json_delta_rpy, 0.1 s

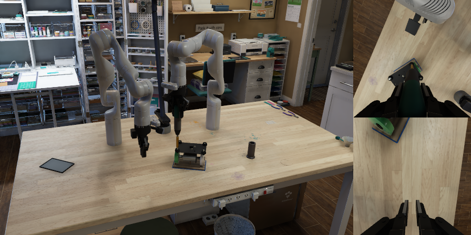R 503 -263 161, 0 0 -100, 100 1 0, 15. L 446 -71 311, 0 0 -100, -89 -47 0, 36. Camera 1773 -578 891, -86 33 -39, 35 94 1

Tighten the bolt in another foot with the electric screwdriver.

{"left": {"position": {"x": 0.1, "y": -0.3, "z": -0.7}, "grip": 0.00}}
